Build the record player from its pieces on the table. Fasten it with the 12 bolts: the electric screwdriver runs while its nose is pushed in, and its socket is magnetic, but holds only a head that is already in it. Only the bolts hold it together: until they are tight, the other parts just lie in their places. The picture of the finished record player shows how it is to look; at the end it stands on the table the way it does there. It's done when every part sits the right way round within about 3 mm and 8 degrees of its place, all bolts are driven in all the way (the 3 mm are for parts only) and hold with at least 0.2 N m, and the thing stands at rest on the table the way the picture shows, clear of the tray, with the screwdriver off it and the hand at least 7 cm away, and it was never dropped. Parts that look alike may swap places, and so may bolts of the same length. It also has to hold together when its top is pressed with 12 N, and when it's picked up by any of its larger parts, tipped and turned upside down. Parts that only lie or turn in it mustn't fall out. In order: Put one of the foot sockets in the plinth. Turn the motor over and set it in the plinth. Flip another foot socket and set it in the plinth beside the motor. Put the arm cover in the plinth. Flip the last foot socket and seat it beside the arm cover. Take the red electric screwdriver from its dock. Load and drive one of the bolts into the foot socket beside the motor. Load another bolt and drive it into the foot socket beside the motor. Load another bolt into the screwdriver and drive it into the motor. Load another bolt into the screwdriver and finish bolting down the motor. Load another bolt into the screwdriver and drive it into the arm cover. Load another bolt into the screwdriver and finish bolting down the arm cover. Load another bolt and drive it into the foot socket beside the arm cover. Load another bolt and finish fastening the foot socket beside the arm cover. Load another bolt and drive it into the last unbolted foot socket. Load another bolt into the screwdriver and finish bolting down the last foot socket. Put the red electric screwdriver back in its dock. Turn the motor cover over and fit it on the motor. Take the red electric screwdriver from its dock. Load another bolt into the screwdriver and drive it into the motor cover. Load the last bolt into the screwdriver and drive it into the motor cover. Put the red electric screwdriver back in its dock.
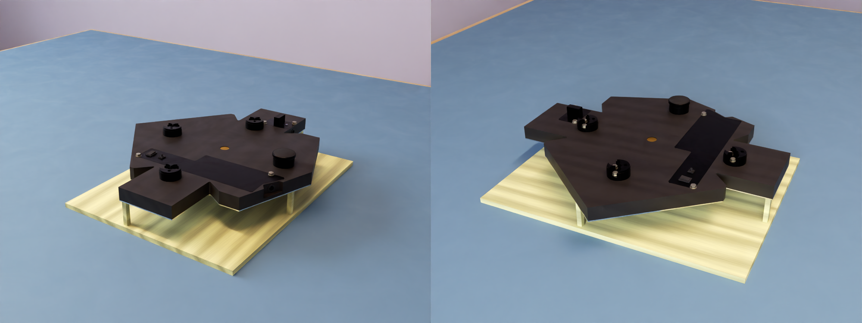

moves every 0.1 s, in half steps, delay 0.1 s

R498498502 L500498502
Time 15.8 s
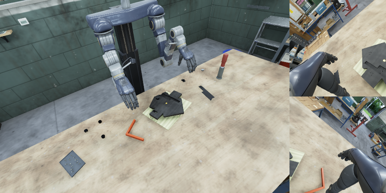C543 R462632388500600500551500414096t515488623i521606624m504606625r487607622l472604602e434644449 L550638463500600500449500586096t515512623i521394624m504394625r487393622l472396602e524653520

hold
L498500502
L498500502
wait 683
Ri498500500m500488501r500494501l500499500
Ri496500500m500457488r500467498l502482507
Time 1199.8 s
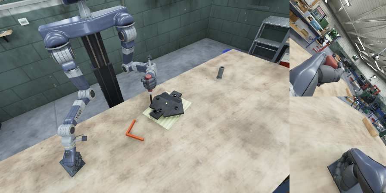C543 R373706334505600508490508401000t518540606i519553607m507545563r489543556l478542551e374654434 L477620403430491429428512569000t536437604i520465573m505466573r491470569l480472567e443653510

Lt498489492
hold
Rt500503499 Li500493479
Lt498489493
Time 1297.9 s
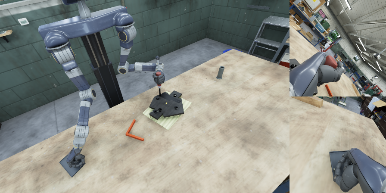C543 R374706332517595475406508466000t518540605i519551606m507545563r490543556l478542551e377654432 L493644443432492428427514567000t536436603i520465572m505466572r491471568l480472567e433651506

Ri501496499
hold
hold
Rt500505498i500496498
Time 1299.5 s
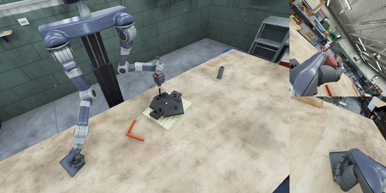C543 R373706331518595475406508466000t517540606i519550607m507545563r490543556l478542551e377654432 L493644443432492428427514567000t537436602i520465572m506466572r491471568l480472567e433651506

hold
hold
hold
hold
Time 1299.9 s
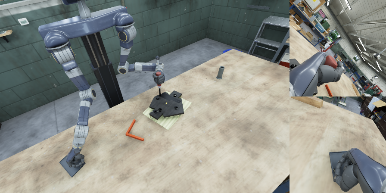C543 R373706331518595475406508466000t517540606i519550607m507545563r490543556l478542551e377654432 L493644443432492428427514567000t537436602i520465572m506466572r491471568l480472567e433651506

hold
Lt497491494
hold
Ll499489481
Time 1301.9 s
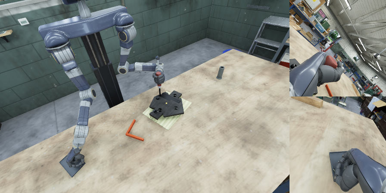C543 R373706331518595475406508466000t517540606i519550607m507545563r490543556l478542551e377654432 L493644443432492428427514567000t536436602i520465572m506466572r491471569l480472567e433651506

hold
hold
hold
hold
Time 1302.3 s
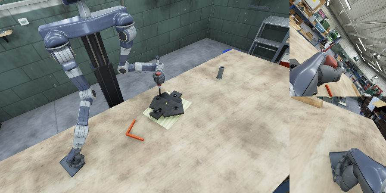C543 R373706331518595475406508466000t517540606i519550607m507545563r490543556l478542551e377654432 L493644443432492428427514567000t536436602i520465572m506466572r491471569l480472567e433651506

hold
hold
Lm499490481
hold
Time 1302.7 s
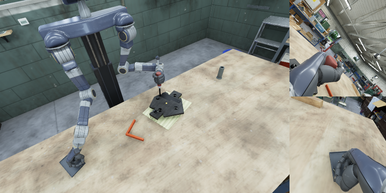C543 R373706331518595475406508466000t517540606i519550607m507545563r490543556l478542551e377654432 L493644443432492428427514567000t536436602i520465572m505466572r491471569l480472567e433651506

Lt498490494
hold
Ll497489482
hold
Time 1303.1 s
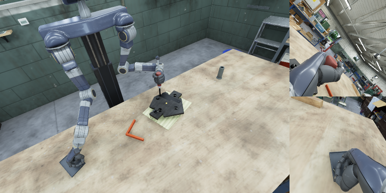C543 R373706331518595475406508466000t517540606i519550607m507545563r490543556l478542551e377654432 L493644443432492428427514567000t537436603i520465572m505466572r491471569l480472567e433651506

hold
Lm500490481
Ll498489482
hold
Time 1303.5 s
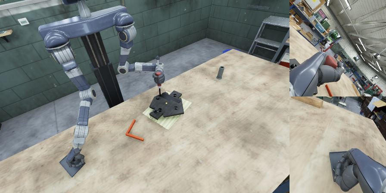C543 R373706331518595475406508466000t517540606i519550607m507545563r490543556l478542551e377654432 L493644443432492428427514567000t537436603i520465572m505466572r491471568l480472567e433651506

hold
hold
hold
hold
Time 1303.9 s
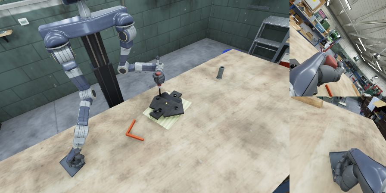C543 R373706331518595475406508466000t517540606i519550607m507545563r490543556l478542551e377654432 L493644443432492428427514567000t537436603i520465572m506466572r491471568l480472567e433651506

hold
hold
hold
Ll498489481
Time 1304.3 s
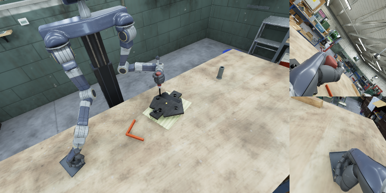C543 R373706331518595475406508466000t517540606i519550607m507545563r490543556l478542551e377654432 L493644443432492428427514567000t537436603i520465572m506466572r491471568l480472567e433651506

hold
hold
hold
hold
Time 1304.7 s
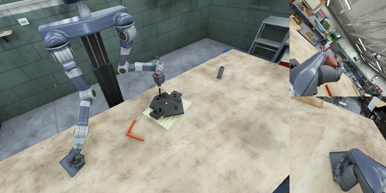C543 R373706331518595475406508466000t517540606i519550607m507545563r490543556l478542551e377654432 L493644443432492428427514567000t537436603i520465572m506466572r491471568l480472567e433651506

hold
hold
hold
hold
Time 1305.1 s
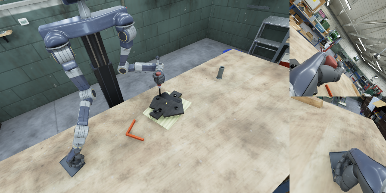C543 R373706331518595475406508466000t517540606i519550607m507545563r490543556l478542551e377654432 L493644443432492428427514567000t537436603i520465572m506466572r491471568l480472567e433651506

Lm500490482
hold
hold
Li502493481
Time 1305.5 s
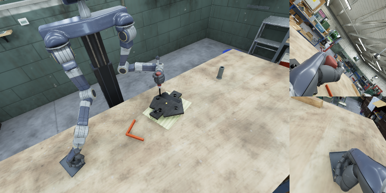C543 R373706331518595475406508466000t517540606i519550607m507545563r490543556l478542551e377654432 L493644443432492428427514567000t537436603i520465572m506466572r491471568l480472567e433651506

hold
hold
hold
hold
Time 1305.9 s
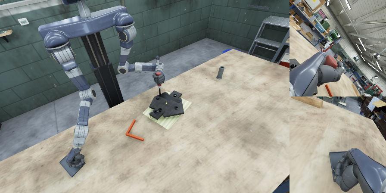C543 R373706331518595475406508466000t517540606i519550607m507545563r490543556l478542551e377654432 L493644443432492428427514567000t537436603i520465572m506466572r491471568l480472567e433651506

hold
Lm499490482
hold
hold
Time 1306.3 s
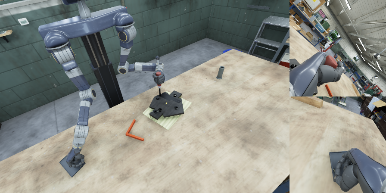C543 R373706331518595475406508466000t517540606i519550607m507545563r490543556l478542551e377654432 L493644443432492428427514567000t537436603i520465572m505466572r491471568l480472567e433651506

Lt497490493i501492481
hold
hold
Lt497490494
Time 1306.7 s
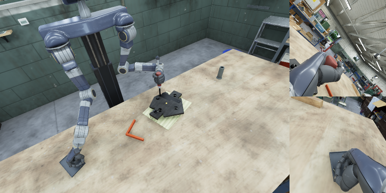C543 R373706331518595475406508466000t517540606i519550607m507545563r490543556l478542551e377654432 L493644443432492428427514567000t537435602i520465572m505466572r491471568l480472567e433651506

hold
hold
hold
hold
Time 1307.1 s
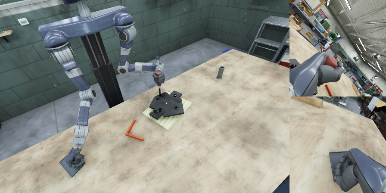C543 R373706331518595475406508466000t517540606i519550607m507545563r490543556l478542551e377654432 L493644443432492428427514567000t537436602i520465572m505466572r491471568l480472567e433651506

hold
hold
hold
hold
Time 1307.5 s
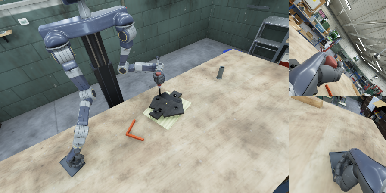C543 R373706331518595475406508466000t517540606i519550607m507545563r490543556l478542551e377654432 L493644443432492428427514567000t537436602i520465572m505466572r491471568l480472567e433651506

hold
hold
hold
hold
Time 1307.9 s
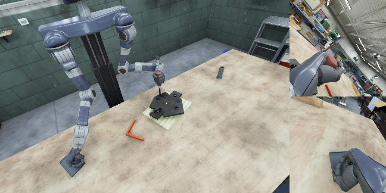C543 R373706331518595475406508466000t517540606i519550607m507545563r490543556l478542551e377654432 L493644443432492428427514567000t537436602i520465572m505466572r491471568l480472567e433651506

hold
hold
hold
hold
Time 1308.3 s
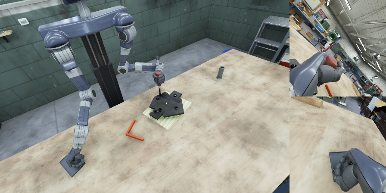C543 R373706331518595475406508466000t517540606i519550607m507545563r490543556l478542551e377654432 L493644443432492428427514567000t537436602i520465572m505466572r491471568l480472567e433651506

hold
Lm500490481
hold
hold
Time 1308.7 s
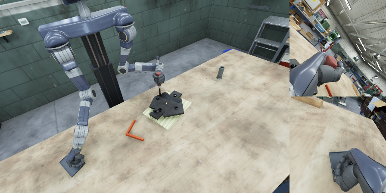C543 R373706331518595475406508466000t517540606i519550607m507545563r490543556l478542551e377654432 L493644443432492428427514567000t537436602i520465572m506466572r491471568l480472567e433651506

hold
hold
hold
hold
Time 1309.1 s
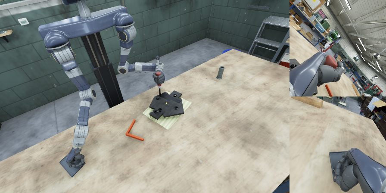C543 R373706331518595475406508466000t517540606i519550607m507545563r490543556l478542551e377654432 L493644443432492428427514567000t537436602i520465572m506466572r491471568l480472567e433651506

Li501492481
hold
Ll499489481
hold
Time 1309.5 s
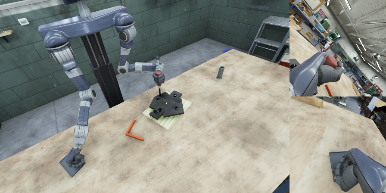C543 R373706331518595475406508466000t517540606i519550607m507545563r490543556l478542551e377654432 L493644443432492428427514567000t536436602i520465572m506466572r491471568l481472567e433651506

hold
hold
Ll498489482
hold
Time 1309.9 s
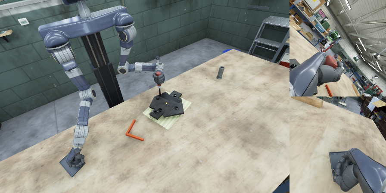C543 R373706331518595475406508466000t517540606i519550607m507545563r490543556l478542551e377654432 L493644443431492428427514567000t536436602i520465572m506466572r491471568l481472567e433651506

hold
hold
hold
hold
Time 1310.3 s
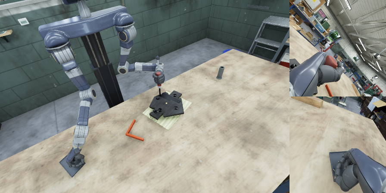C543 R373706331518595475406508466000t517540606i519550607m507545563r490543556l478542551e377654432 L493644443431492428427514567000t536436602i520465572m506466572r491471568l480472567e433651506

hold
hold
hold
hold
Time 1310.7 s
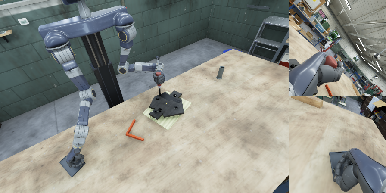C543 R373706331518595475406508466000t517540606i519550607m507545563r490543556l478542551e377654432 L493644443432492428427514567000t536436602i520465572m506466572r491471568l480472567e433651506

hold
Lm499490482
Ll497489482
hold
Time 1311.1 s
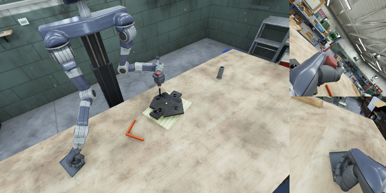C543 R373706331518595475406508466000t517540606i519550607m507545563r490543556l478542551e377654432 L493644443431492428427514567000t536436602i520465572m505466572r491471568l480472567e433651506

hold
Ll498489482
hold
hold
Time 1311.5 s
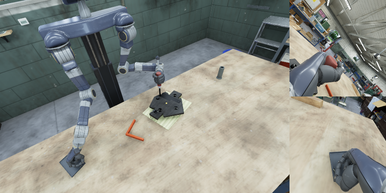C543 R373706331518595475406508466000t517540606i519550607m507545563r490543556l478542551e377654432 L493644443432492428427514567000t536436602i520465572m505466572r491471568l480472567e433651506

Lm500490482
hold
hold
hold
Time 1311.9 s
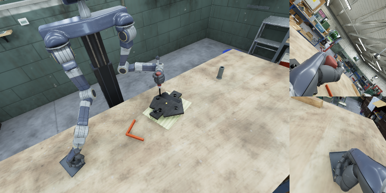C543 R373706331518595475406508466000t517540606i519550607m507545563r490543556l478542551e377654432 L493644443432492428427514567000t536436602i520465572m506466572r491471568l480472567e433651506

hold
hold
hold
R500498502m500500501
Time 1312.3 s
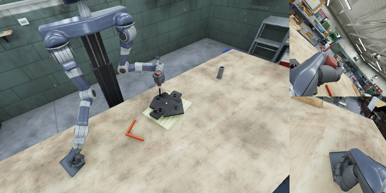C543 R373706331518595475406508466000t517540606i519550607m507545563r490543556l478542551e377654432 L493644443432492428427514567000t536436602i520465572m506466572r491471568l480472567e433651506

R500494502t501502499i500500499m500500503r500500503l500499501 L498502500
R500486502t500498500i499506500m500497506r501497505l501498505 L498494500
R500476500t500496500i499508500m499499510r500499507l501498508 L500482502498502502500
R500468500r500499504 L500470502
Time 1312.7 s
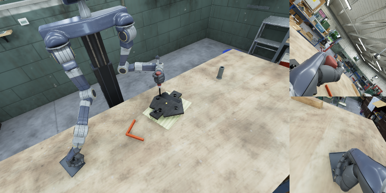C543 R374703331517595475406508466000t517538606i519555607m507543569r490541560l479540555e377654432 L493643443431492428428514568000t536436602i519465572m505466572r491471569l480472567e433651506

R498460500r500500502l500499504 L498456502
R496462503m500500502r500500502l500500502 L497456505
R496472501t500499500 L497462505
R498482500m500500501r500500502 L498472502
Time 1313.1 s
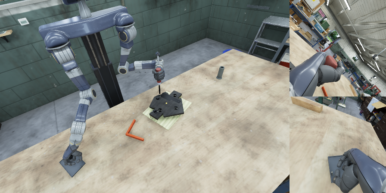C543 R373695331517595475406508466000t517536606i518559608m506543574r490541564l478539559e378654431 L493634443431490428428514568000t536436602i519465572m505466572r491471569l480472567e433651506

R498492500r500500502
L498496500l499489481
Rr500499501
Rr500499501 L498498502502500498500
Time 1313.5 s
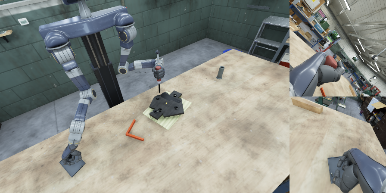C543 R373695331517595475406508466001t517535606i518559608m506543574r490541566l478539560e378654431 L493632443431490428428514568000t536436602i519465572m505466572r491471568l480472567e433651506

Ll498489481
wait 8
Rt501501500i500501501
Rt504506501i499508507m500500499
Rt510520498i501526515m500500498r500500498l500499499
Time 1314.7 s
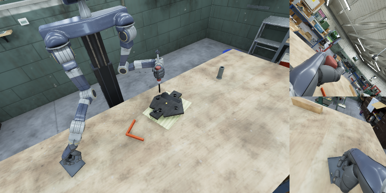C543 R373695331517595475406508466001t518536606i518561610m506543574r490540566l479539560e378654431 L493632443431491428428514568000t536436602i519465572m505466572r491471568l480472567e433651506

Rt513534492i504536515m500498495r500499496
Rt511535488i510536508m499497492r500498494l500499496
Rt506522492i507525500r500498495
Rt503510496i507514497m500499495
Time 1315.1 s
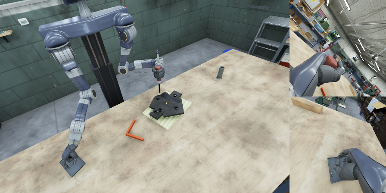C543 R373695331517595475406508466000t531572598i525602624m505541566r490538561l478538556e378654431 L493632443431491428428514568000t536436602i519465572m505466572r491471568l480472567e433651506

Rt501506497i503508497
Rr500500499l500499499
Rr500500499 Li502493481
hold
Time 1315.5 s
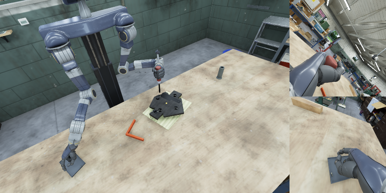C543 R373695331517595475406508466000t532577595i528610621m506541564r490538559l478538555e378654431 L493632443431491428428514568000t536436602i520465572m505466572r491471568l480472567e433651506

R501498504500498502500 Ll497489481
R503498510501494504500
R509498519503484506500
R517498530507474509500
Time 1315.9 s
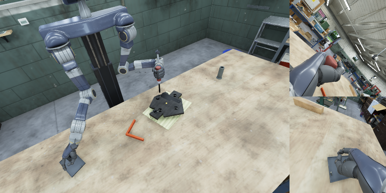C543 R374694333516596477408506460000t532578595i528610621m506541564r490538559l478537555e376654433 L493632443431491428428514568000t536436602i520465572m505466572r491471568l480472567e433651506

R521498535510466513500 Ll498489481
R522500539510460515500
R522502537510454515500
R519504530511452517500
